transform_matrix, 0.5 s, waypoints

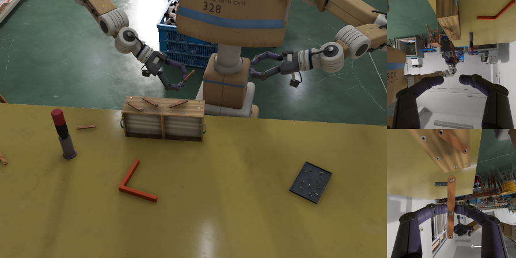R 408 -81 998, 4 84 -53, -98 13 14, 8, tips 0 -14 129, 0 11 130. L 401 122 1098, 0 -95 -31, 100 0 0, 26, tips 0 22 130, 0 -21 131. Base. Camera 1387 184 1781, -69 -17 -70, -25 97 1
right matrix: -0.186 -0.982 0.038 0.408 -0.519 0.131 0.844 -0.081 -0.834 0.137 -0.534 0.998; gripper: 0.008; thumb: 0.000 -0.014 0.129; index: 0.000 0.011 0.130
left matrix: -0.003 1.000 -0.002 0.401 0.311 -0.001 -0.950 0.122 -0.950 -0.004 -0.311 1.098; gripper: 0.026; thumb: 0.000 0.022 0.130; index: 0.000 -0.021 0.131
base: 0.000 0.000 0.000

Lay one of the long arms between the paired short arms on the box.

right matrix: -0.326 -0.945 0.020 0.414 -0.859 0.305 0.412 -0.174 -0.396 0.117 -0.911 0.955; gripper: 0.000; thumb: 0.000 -0.011 0.128; index: 0.000 0.007 0.128
left matrix: -0.003 1.000 -0.002 0.401 0.312 -0.001 -0.950 0.122 -0.950 -0.004 -0.312 1.098; thumb: 0.000 0.021 0.130
